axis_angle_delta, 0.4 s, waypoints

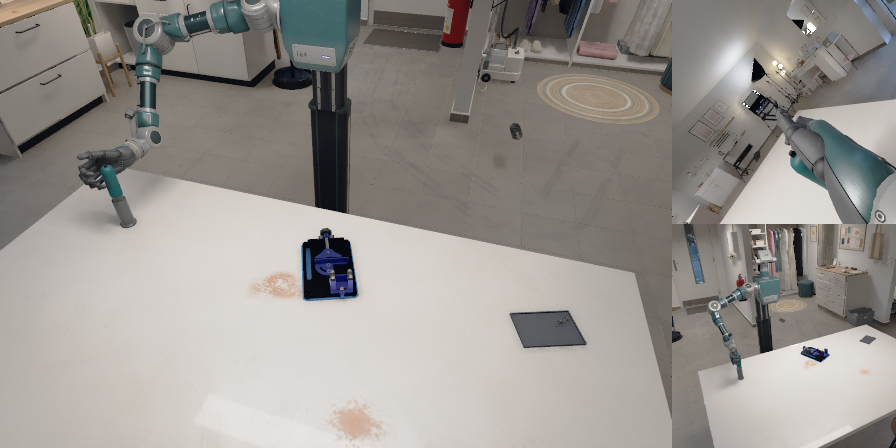R 593 -414 202, 81 58 -3, 58 -81 -1, 0, tips 65 95 79, 23 80 105, 4 84 111, -13 78 105, -32 69 91. Base. Camera 1320 467 886, -71 -23 -66, -30 95 0

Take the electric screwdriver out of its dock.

position: 0.0 0.6 0.1; rotation: 0.08 0.33 0.94 0.2; thumb: 0.0 0.0 0.0; index: 0.0 0.0 0.0; middle: 0.0 0.0 0.0; ring: 0.0 0.0 0.0; little: 0.0 0.0 0.0
base: 0.0 0.0 0.0
